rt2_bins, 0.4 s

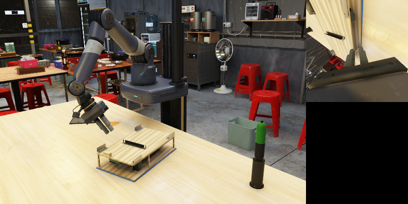R 444 264 869, -41 41 -82, 48 -66 -57, 17. Base. Camera 977 1285 1332, -58 -76 -29, -79 61 -3

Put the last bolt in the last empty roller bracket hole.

0 118 76 129 119 170 47 217 128 128 128
